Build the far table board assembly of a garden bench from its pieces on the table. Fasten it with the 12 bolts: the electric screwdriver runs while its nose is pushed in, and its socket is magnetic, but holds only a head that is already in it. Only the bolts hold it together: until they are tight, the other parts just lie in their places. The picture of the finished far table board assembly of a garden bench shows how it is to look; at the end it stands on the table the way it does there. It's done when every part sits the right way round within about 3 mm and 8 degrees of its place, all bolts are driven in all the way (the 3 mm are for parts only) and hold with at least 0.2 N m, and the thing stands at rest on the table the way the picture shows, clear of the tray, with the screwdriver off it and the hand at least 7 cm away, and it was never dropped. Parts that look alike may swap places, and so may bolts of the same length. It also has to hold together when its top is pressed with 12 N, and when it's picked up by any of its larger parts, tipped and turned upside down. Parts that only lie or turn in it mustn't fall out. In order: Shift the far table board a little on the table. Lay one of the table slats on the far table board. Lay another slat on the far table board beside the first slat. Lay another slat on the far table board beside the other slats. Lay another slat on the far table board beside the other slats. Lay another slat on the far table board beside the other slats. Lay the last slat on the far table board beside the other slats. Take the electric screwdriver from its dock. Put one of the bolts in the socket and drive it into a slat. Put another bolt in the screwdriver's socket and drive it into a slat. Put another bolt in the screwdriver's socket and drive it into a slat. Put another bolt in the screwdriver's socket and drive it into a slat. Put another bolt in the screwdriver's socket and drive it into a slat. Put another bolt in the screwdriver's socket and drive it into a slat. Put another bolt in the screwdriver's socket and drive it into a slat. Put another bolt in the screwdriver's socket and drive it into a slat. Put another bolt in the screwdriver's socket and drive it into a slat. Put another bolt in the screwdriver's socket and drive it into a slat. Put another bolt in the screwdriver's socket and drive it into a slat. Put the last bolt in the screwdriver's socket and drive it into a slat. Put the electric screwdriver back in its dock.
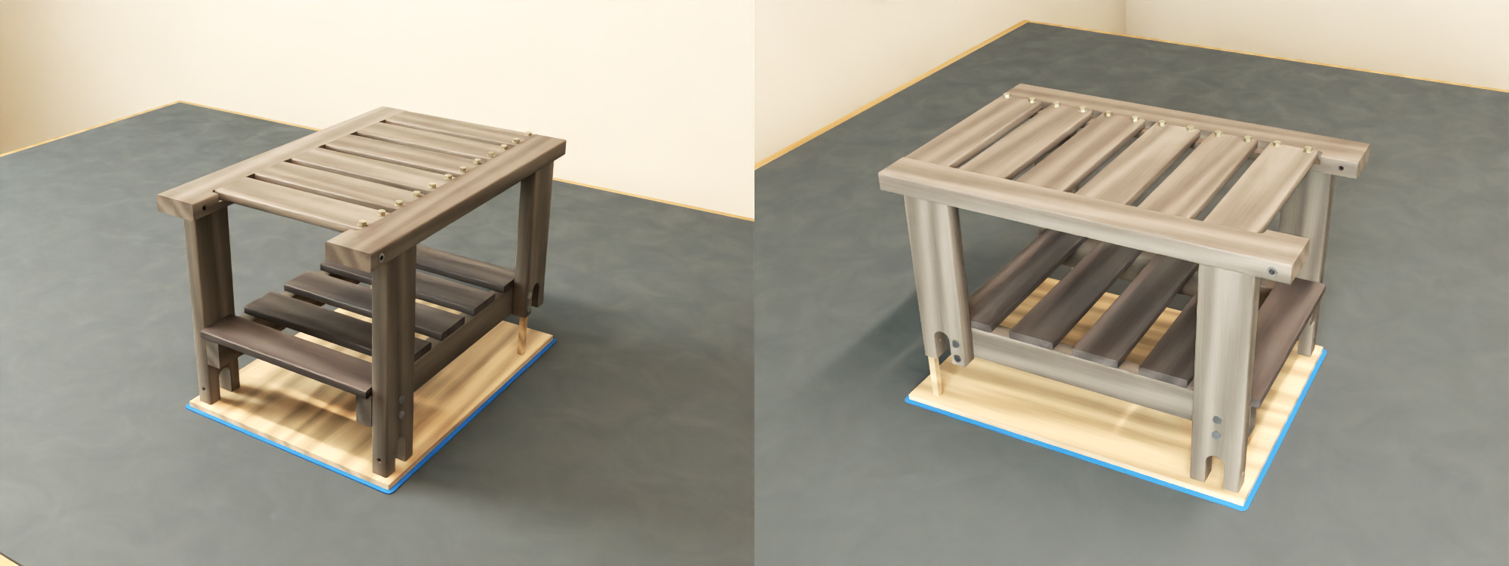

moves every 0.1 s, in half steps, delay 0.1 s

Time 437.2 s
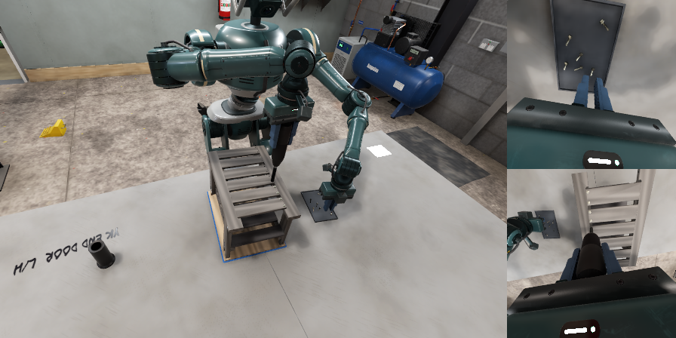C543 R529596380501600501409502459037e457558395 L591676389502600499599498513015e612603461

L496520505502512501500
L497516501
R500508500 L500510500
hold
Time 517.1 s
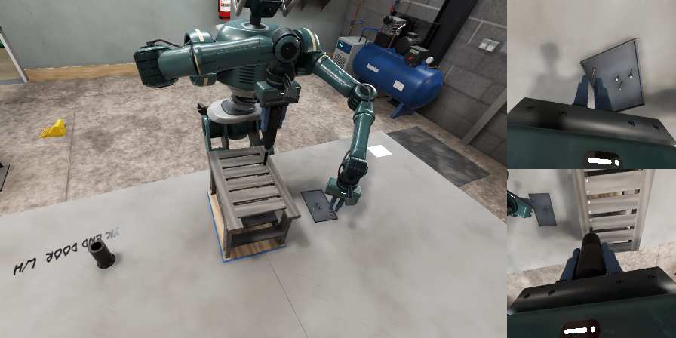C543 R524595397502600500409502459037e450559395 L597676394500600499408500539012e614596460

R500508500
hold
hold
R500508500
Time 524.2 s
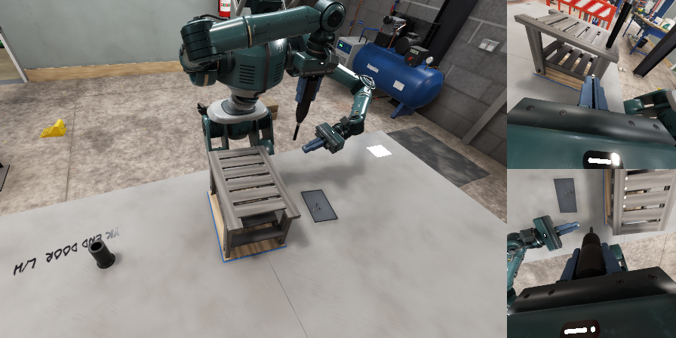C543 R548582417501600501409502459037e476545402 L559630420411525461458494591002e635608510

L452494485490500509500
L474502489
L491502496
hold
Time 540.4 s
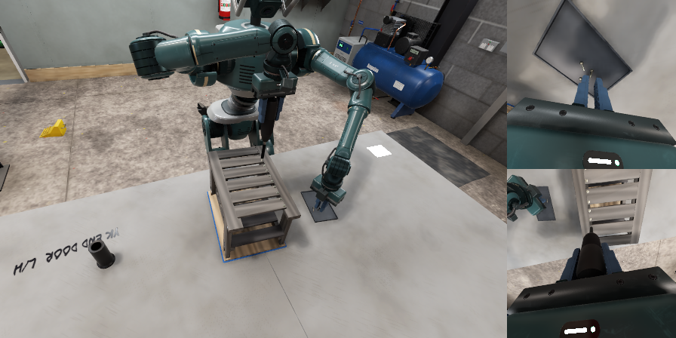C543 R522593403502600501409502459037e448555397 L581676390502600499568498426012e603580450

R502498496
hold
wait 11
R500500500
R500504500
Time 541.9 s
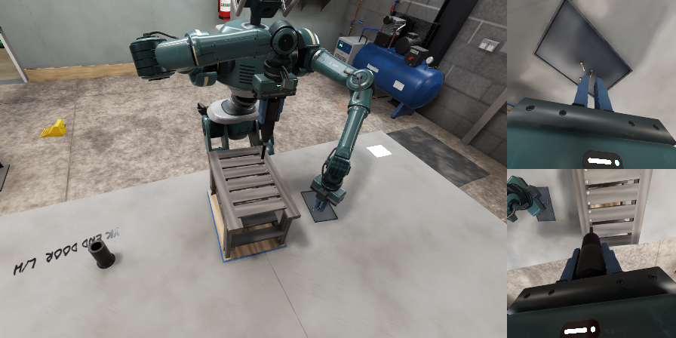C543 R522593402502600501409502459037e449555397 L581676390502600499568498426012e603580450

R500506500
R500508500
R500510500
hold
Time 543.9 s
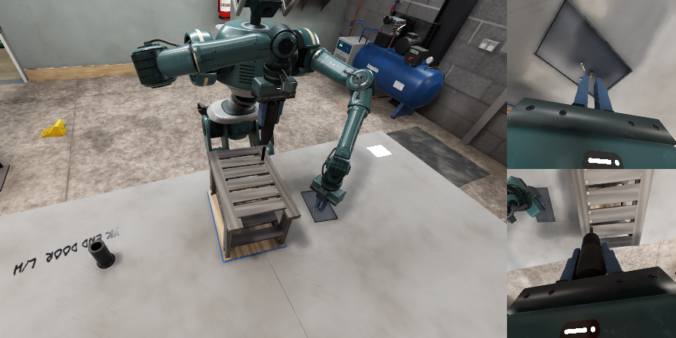C543 R522595402502600500409502459037e449559395 L581676390502600499568498426012e603580450

hold
hold
hold
hold
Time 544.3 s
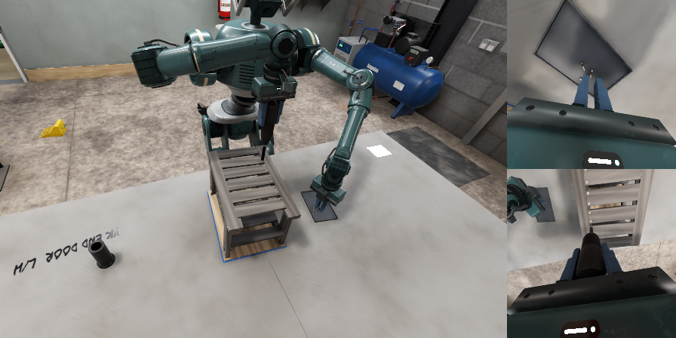C543 R522595402502600500409502459037e449559395 L581676390502600499568498426012e603580450

hold
R499508502
hold
hold
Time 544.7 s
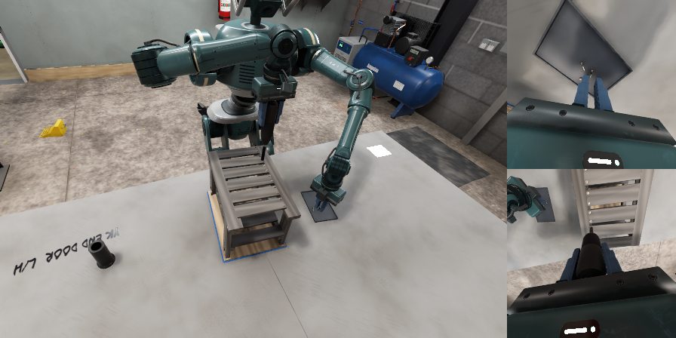C543 R522595402502600500409502459037e449559395 L581676390502600499568498426012e603580450

hold
hold
hold
hold
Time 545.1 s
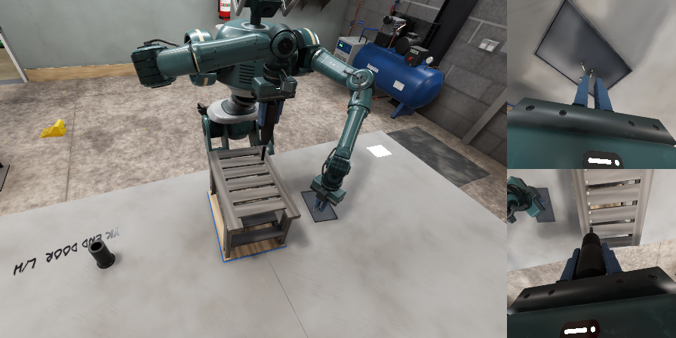C543 R522595402502600500409502459037e449559395 L581676390502600499568498426012e603580450

hold
hold
hold
hold
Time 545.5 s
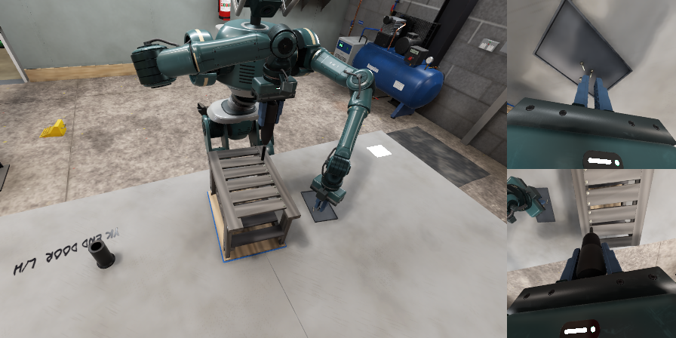C543 R522595402502600500409502459037e449559395 L581676390502600499568498426012e603580450

hold
hold
hold
hold
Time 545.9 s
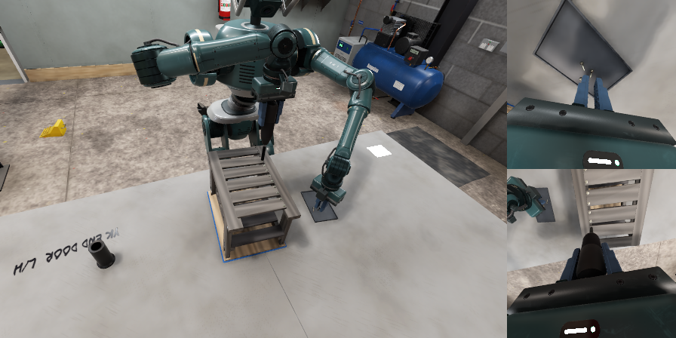C543 R522595402502600500409502459037e449559395 L581676390502600499568498426012e603580450

hold
hold
hold
hold
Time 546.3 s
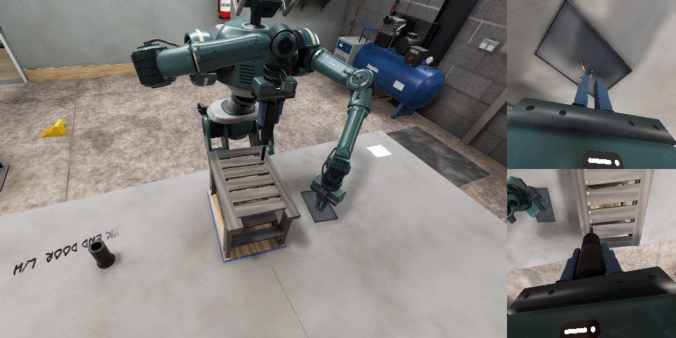C543 R522595402502600500409502459037e449559395 L581676390502600499568498426012e603580450

hold
R500506500
R500500500e498492504
R500494500
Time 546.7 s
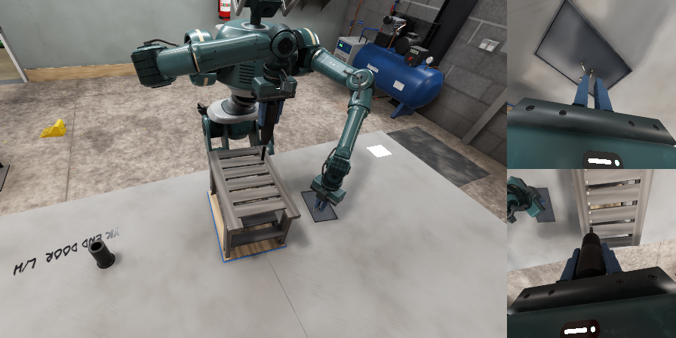C543 R522595402502600500409502459037e449559395 L581676390502600499568498426012e603580450

R500490500e498484505
R500490500
R498490499
hold
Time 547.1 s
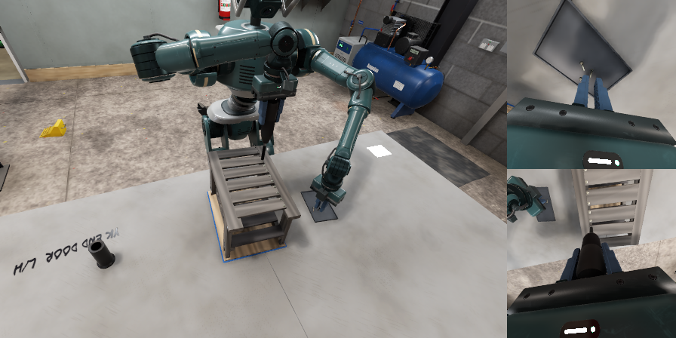C543 R522593402502600501409502459037e449556397 L581676390502600499568498426012e603580450

hold
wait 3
R500498500
hold
hold
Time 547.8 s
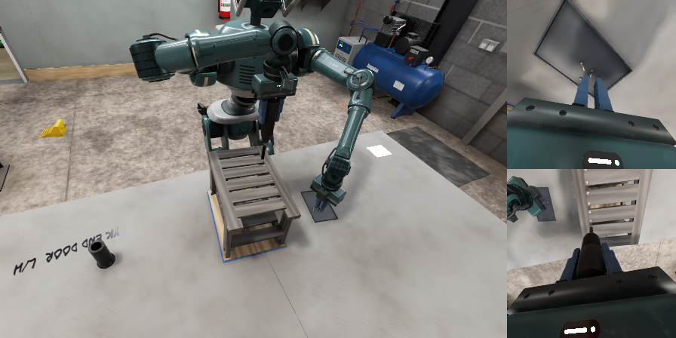C543 R522593402502600501409502459037e448556397 L581676390502600499568498426012e603580450

hold
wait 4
R499500502
R499506502
R500508500
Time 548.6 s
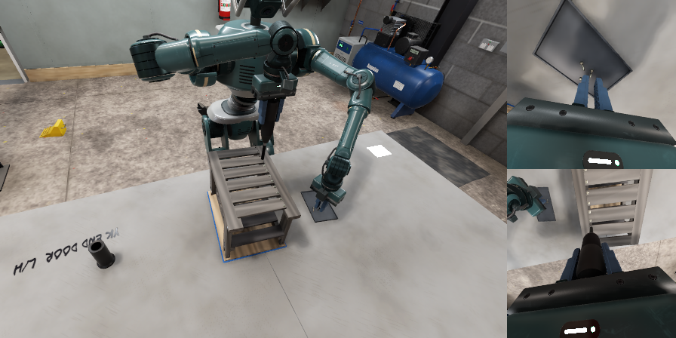C543 R522593402502600501409502459037e449556397 L581676390502600499568498426012e603580450

R500508500
R500510500
R500510500
hold
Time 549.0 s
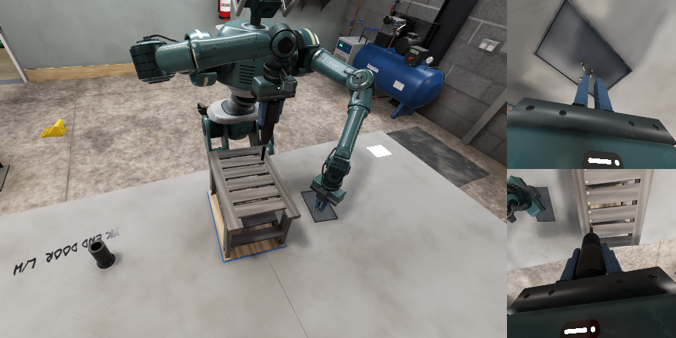C543 R522594402502600501409502459037e448556396 L581676390502600499568498426012e603580450

hold
hold
hold
Re506524492
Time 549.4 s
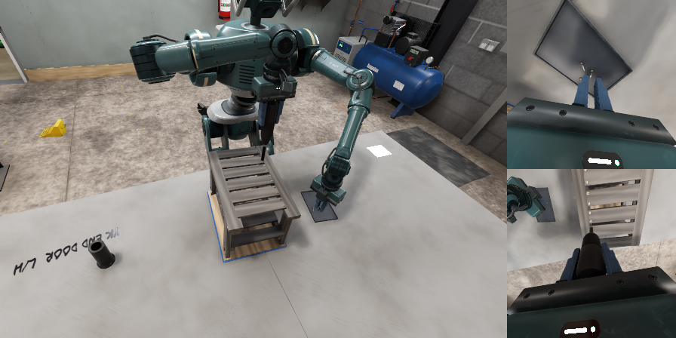C543 R522594402502600500409502459037e448556396 L581676390502600499568498426012e603580450

hold
R500510500
R499508502
hold
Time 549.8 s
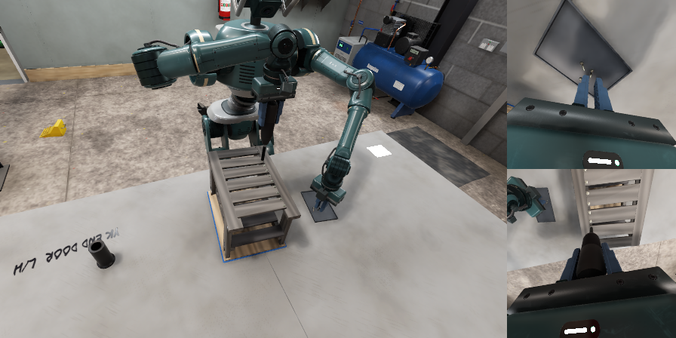C543 R522595402502600500409502459037e449559395 L581676390502600499568498426012e603580450

hold
R500508500
hold
hold
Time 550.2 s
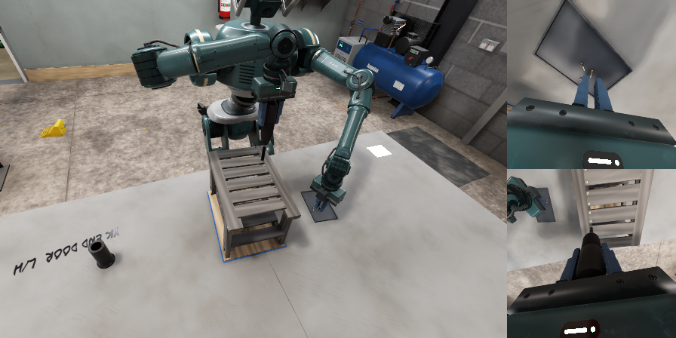C543 R522595402502600500409502459037e449559395 L581676390502600499568498426012e603580450

hold
hold
hold
hold
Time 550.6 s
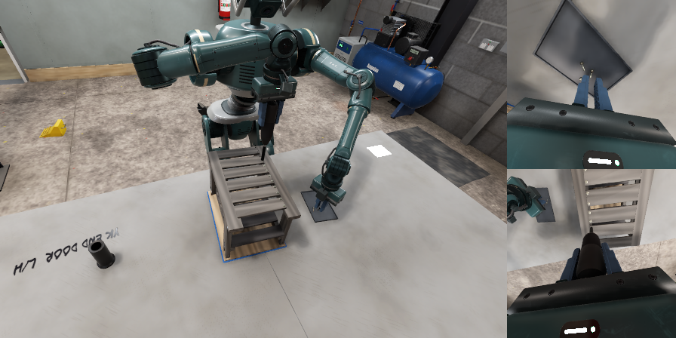C543 R522595402502600500409502459037e449559395 L581676390502600499568498426012e603580450

hold
hold
hold
hold
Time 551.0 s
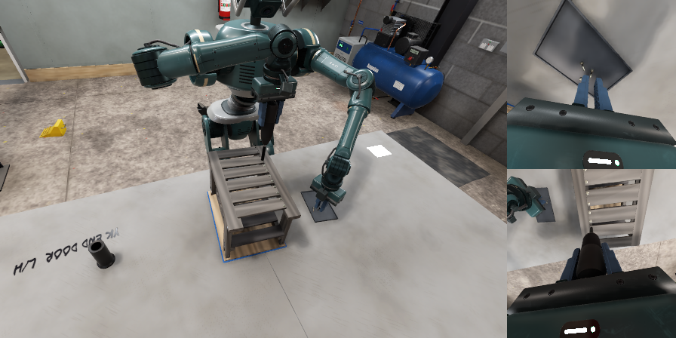C543 R522595402502600500409502459037e449559395 L581676390502600499568498426012e603580450

hold
hold
hold
hold
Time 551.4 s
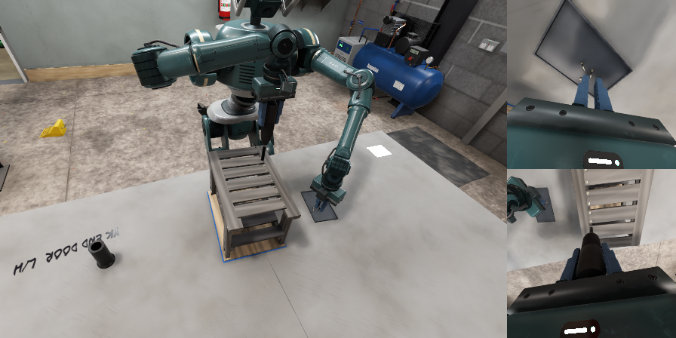C543 R522595402502600500409502459037e449559395 L581676390502600499568498426012e603580450

hold
hold
R500504500
R500498500e498492504
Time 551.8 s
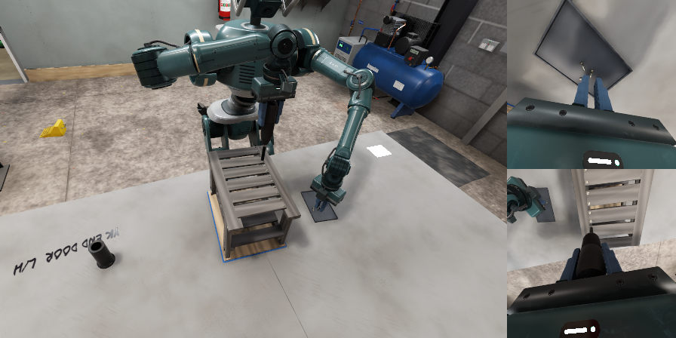C543 R522595402502600500409502459037e449559395 L581676390502600499568498426012e603580450

R500494500e498484505
R499492502e496482505
R499490502
hold
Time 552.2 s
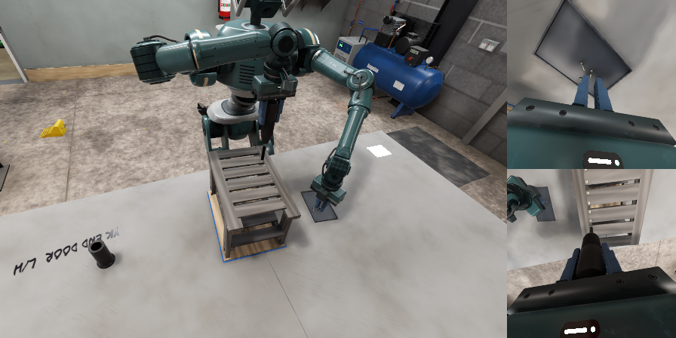C543 R522593402502600501409502459037e449557396 L581676390502600499568498426012e603580450

R500496500
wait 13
R500502500
R501506498
R501508498
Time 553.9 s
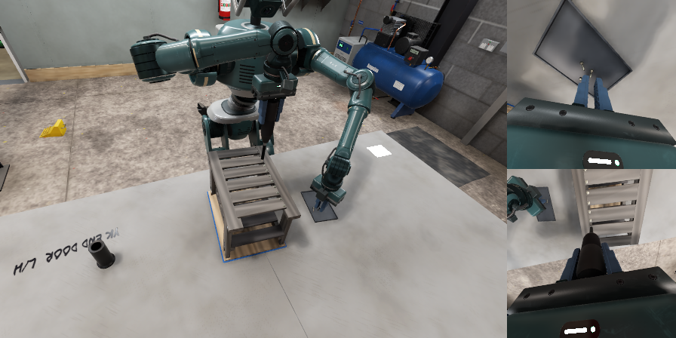C543 R522593402502600501409502459037e449556396 L581676390502600499568498426012e603580450

R500508500
R500510500
R500508500
hold
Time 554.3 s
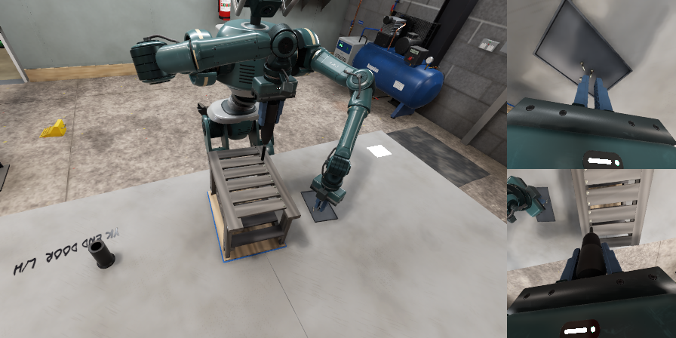C543 R522594402502600501409502459037e449557396 L581676390502600499568498426012e603580450

hold
hold
hold
Re506526492
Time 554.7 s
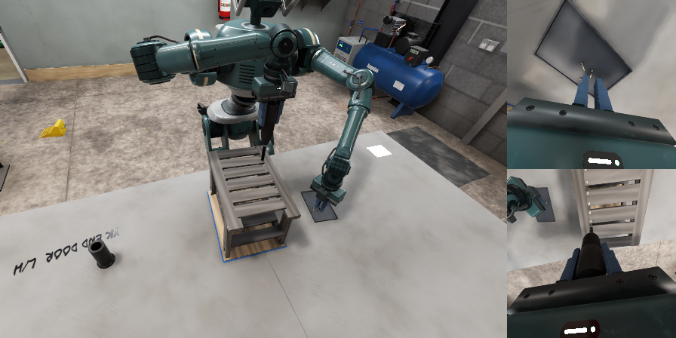C543 R522595402502600500409502459037e449557396 L581676390502600499568498426012e603580450

R500508500
hold
hold
hold
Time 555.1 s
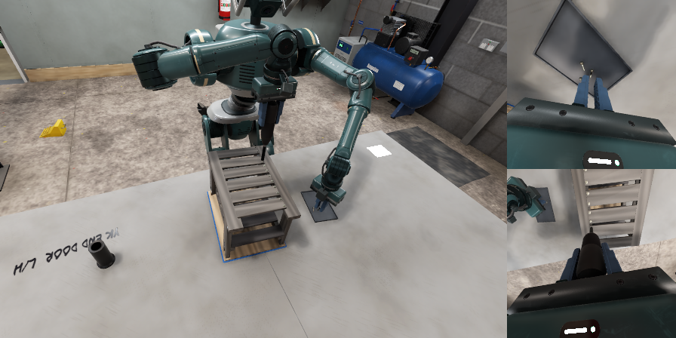C543 R522595402502600500409502459037e449560395 L581676390502600499568498426012e603580450

hold
hold
R500508500
hold
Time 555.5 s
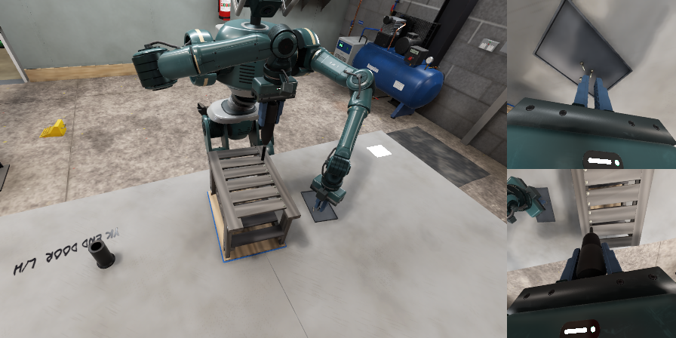C543 R522595402502600500409502459037e449560395 L581676390502600499568498426012e603580450

hold
hold
hold
hold
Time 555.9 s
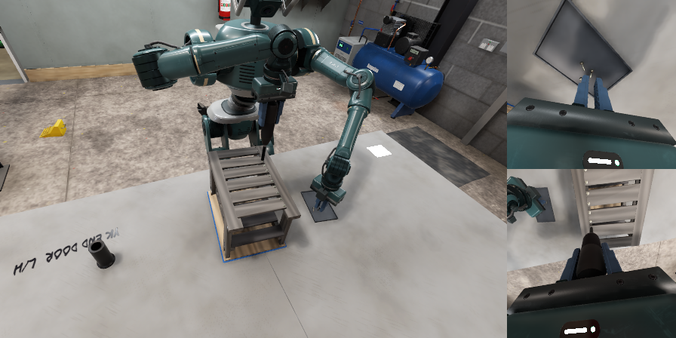C543 R522595402502600500409502459037e450560395 L581676390502600499568498426012e603580450

hold
hold
hold
hold
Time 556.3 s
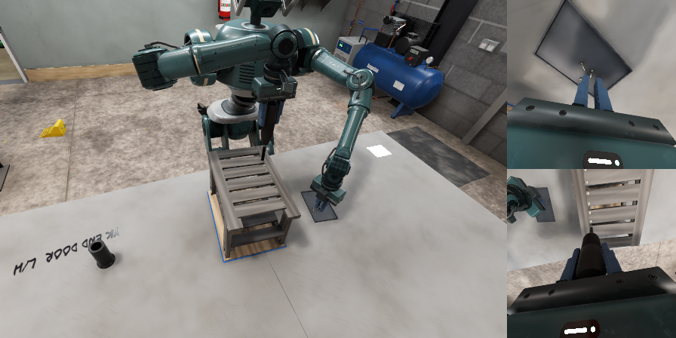C543 R522595402502600500409502459037e450560395 L581676390502600499568498426012e603580450

hold
hold
hold
hold
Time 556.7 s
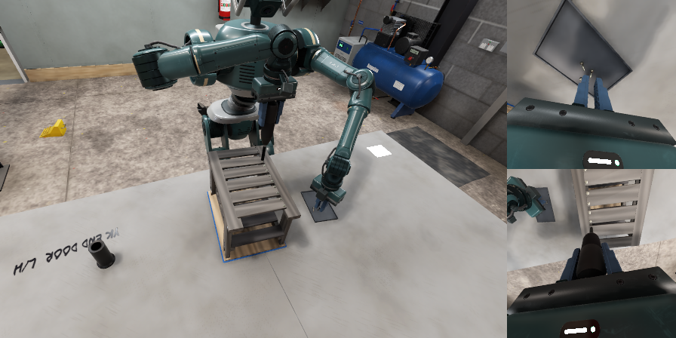C543 R522595402502600500409502459037e450560395 L581676390502600499568498426012e603580450

hold
R500504500
R500498500e497492503
R500494500e496482505
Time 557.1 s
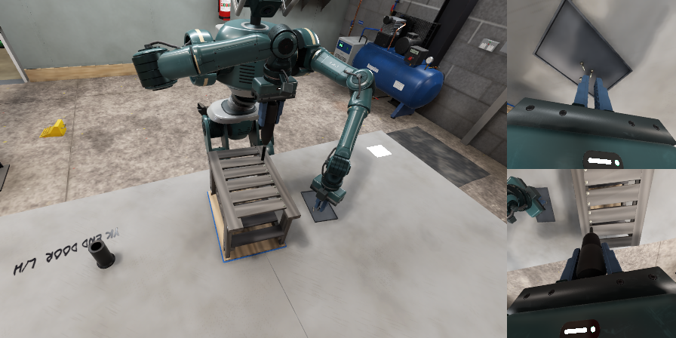C543 R522595402502600500409502459037e450560395 L581676390502600499568498426012e603580450

R500492500 Le505506502
R500490500e498486505
hold
hold
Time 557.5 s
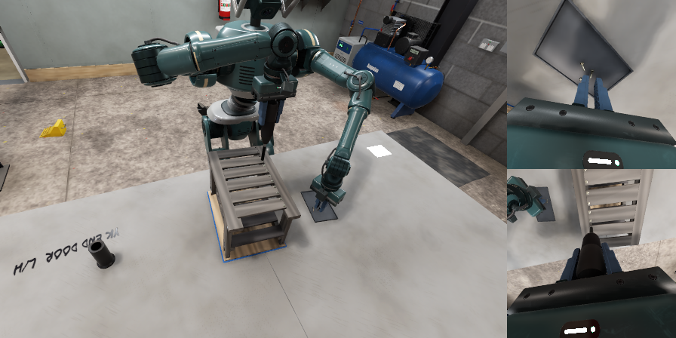C543 R522593402501600501409502459037e449557396 L581676390502600499568498426012e603581450

hold
hold
hold
hold
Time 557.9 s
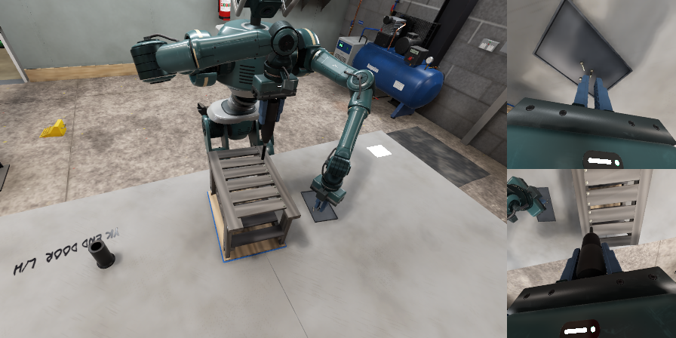C543 R522593402502600501409502459037e449556396 L581676390502600499568498426012e603581450

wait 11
R499496502
hold
hold
R499498502
hold
hold
hold
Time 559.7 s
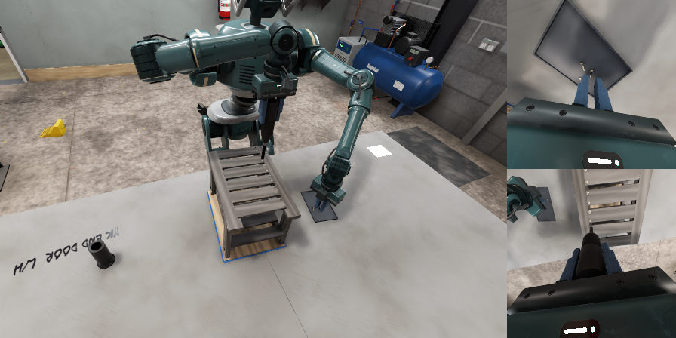C543 R522593402502600501409502459037e449556396 L581676390502600499568498426012e603581450

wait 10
R500500500
R501504498
R501508498
R500508500
R500510500
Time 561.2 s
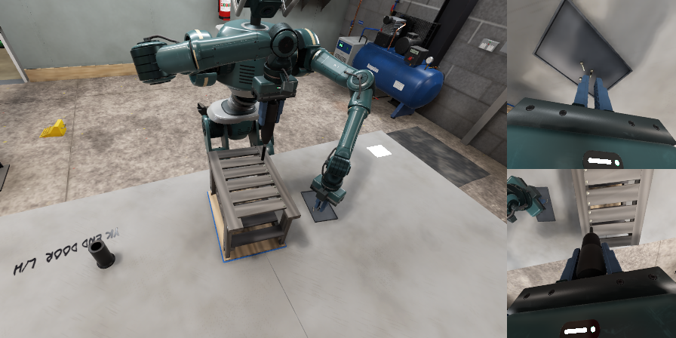C543 R522594402502600501409502459037e449557396 L581676390502600499568498426012e603581450

R500510500
hold
hold
hold
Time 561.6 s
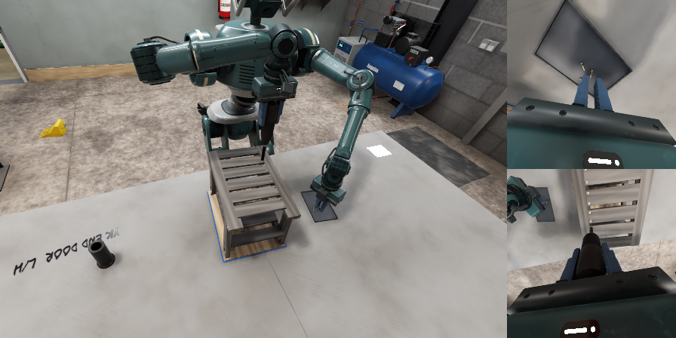C543 R522595402502600501409502459037e449557396 L581676390502600499568498426012e603581450

hold
Re506528492
L500500500
R500508500
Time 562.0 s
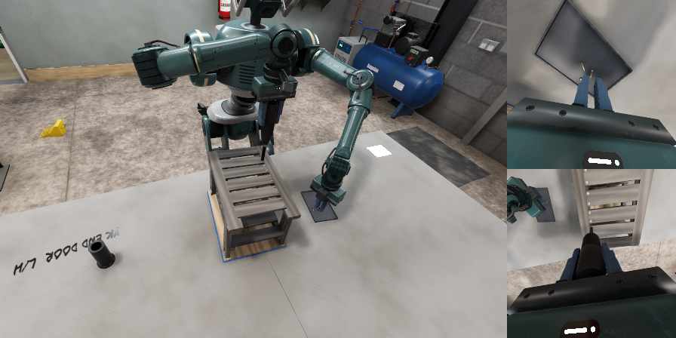C543 R522595402502600500409502459037e449559395 L581676390502600499568498426012e603581450

hold
R500508500
hold
hold
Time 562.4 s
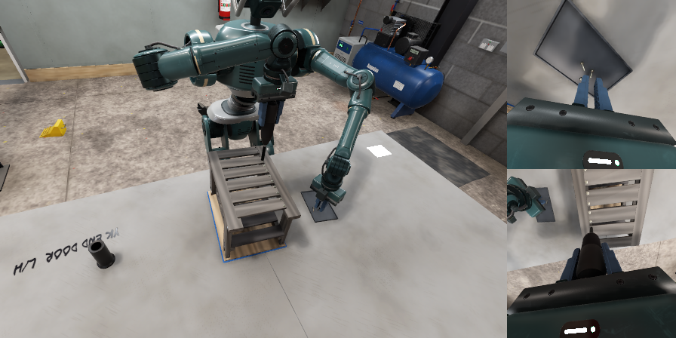C543 R522595402502600500409502459037e450560395 L581676390502600499568498426012e603581450

hold
hold
R500508500
hold
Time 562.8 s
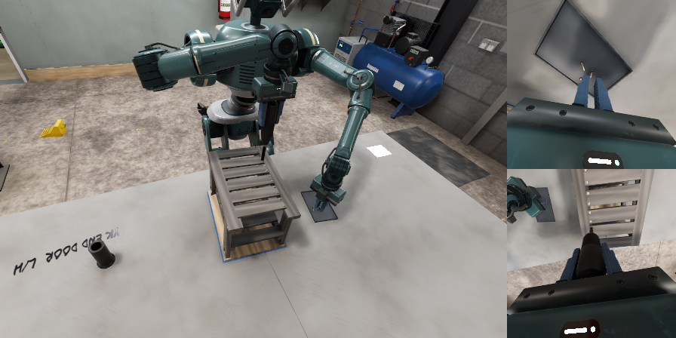C543 R522595402502600500409502459037e450560395 L581676390502600499568498426012e603581450

hold
hold
hold
hold
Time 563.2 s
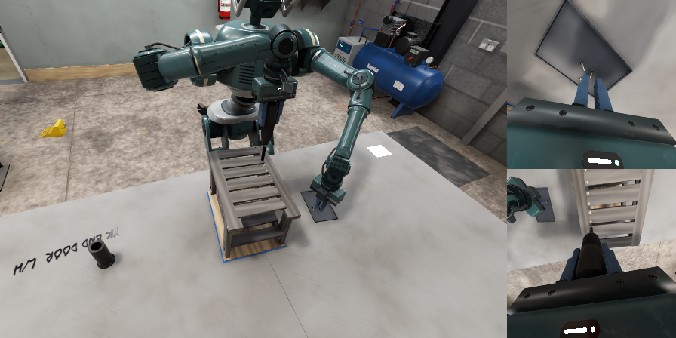C543 R522595402502600500409502459037e450560395 L581676390502600499568498426012e603581450

hold
hold
hold
hold
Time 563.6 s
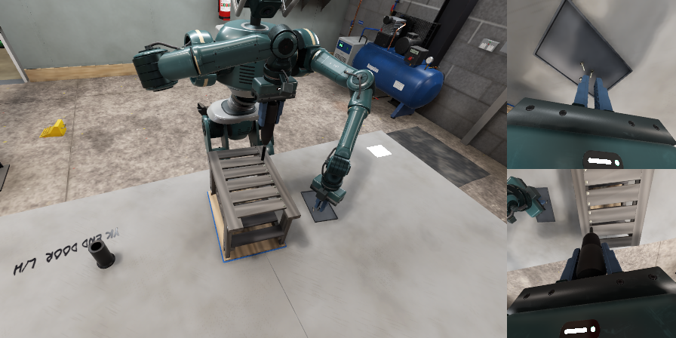C543 R522595402502600500409502459037e450560395 L581676390502600499568498426012e603581450

hold
hold
hold
hold
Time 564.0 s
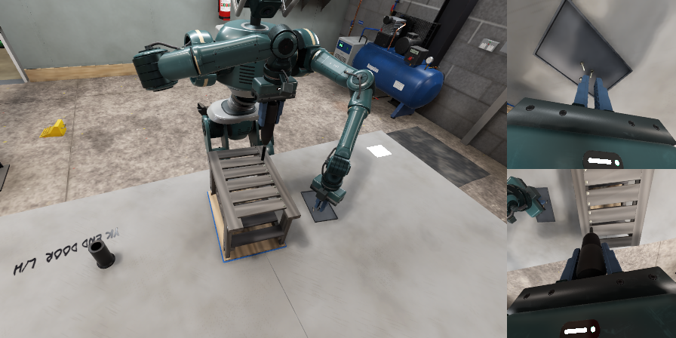C543 R522595402502600500409502459037e450560395 L581676390502600499568498426012e603581450

hold
hold
hold
hold
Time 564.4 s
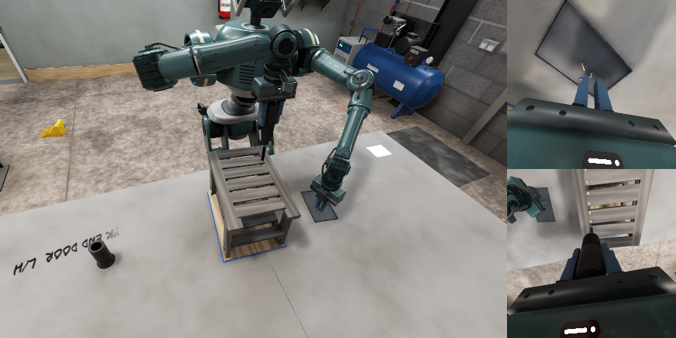C543 R522595402502600500409502459037e450560395 L581676390502600499568498426012e603581450

hold
hold
hold
hold
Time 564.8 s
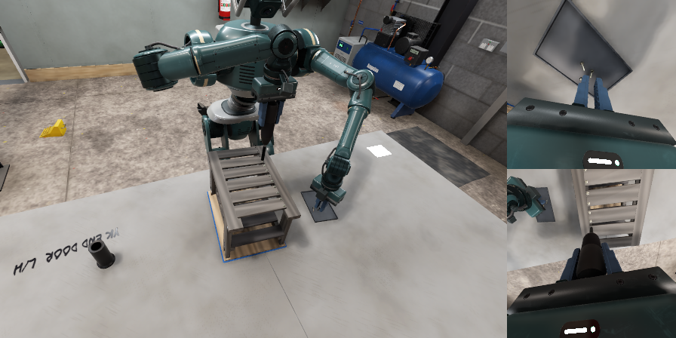C543 R522595402502600500409502459037e450560395 L581676390502600499568498426012e603581450

hold
hold
hold
hold
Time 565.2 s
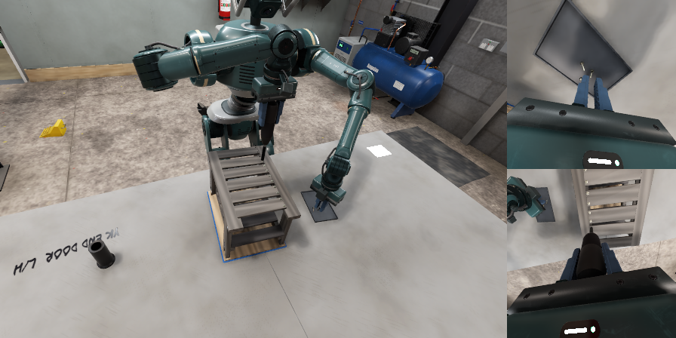C543 R522595402502600500409502459037e450560395 L581676390502600499568498426012e603581450

hold
hold
hold
hold
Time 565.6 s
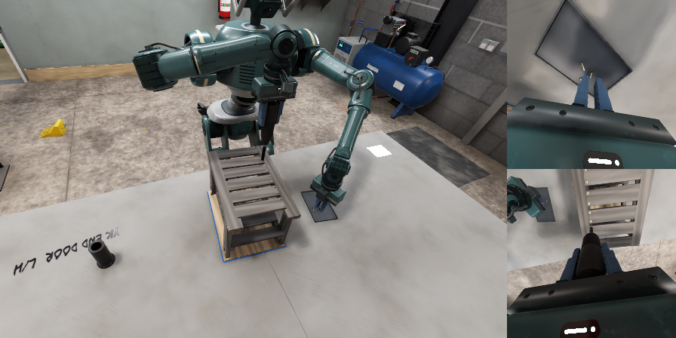C543 R522595402502600500409502459037e450560395 L581676390502600499568498426012e603581450

hold
hold
hold
hold
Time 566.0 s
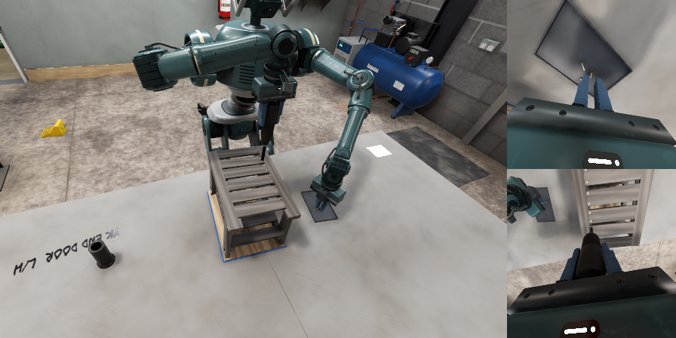C543 R522595402502600500409502459037e450560395 L581676390502600499568498426012e603581450

hold
hold
hold
hold
